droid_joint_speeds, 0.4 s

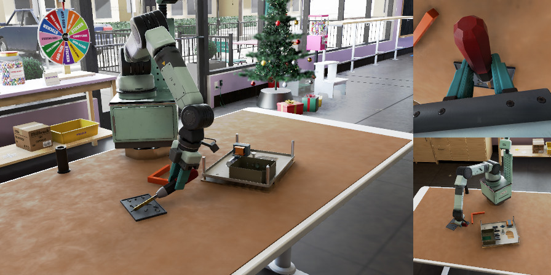R joints -14 63 16 83 -35 55 106, 483 130 67, -11 -31 -94, 82 50 -26, 31. Camera 1654 178 572, -95 4 -30, 5 100 -2

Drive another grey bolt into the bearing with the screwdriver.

[-0.04, -0.02, 0.01, 0.02, 0.02, 0.01, 0.03, 1.00]
